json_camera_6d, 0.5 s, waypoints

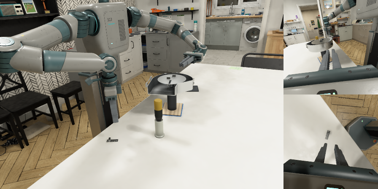R -121 106 879, 8 90 42, -14 -41 90, 31. L 264 -195 1246, -66 49 -57, -73 -24 64, 10. Base. Camera 563, -8 -91 -42
{"right": {"position": [-0.121, 0.106, 0.879], "rotation": [-0.987, 0.131, -0.093, -0.140, -0.407, 0.903], "gripper": 0.031}, "left": {"position": [0.264, -0.195, 1.246], "rotation": [-0.176, -0.841, -0.512, -0.728, -0.239, 0.643], "gripper": 0.010}, "base": [0.000, 0.000, 0.000]}

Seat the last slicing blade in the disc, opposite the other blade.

{"right": {"position": [-0.152, 0.174, 0.879], "rotation": [-0.996, 0.057, 0.069, 0.039, -0.419, 0.907], "gripper": 0.031}, "left": {"position": [0.264, -0.195, 1.246], "rotation": [-0.177, -0.841, -0.511, -0.728, -0.238, 0.643], "gripper": 0.010}, "base": [0.000, 0.000, 0.000]}
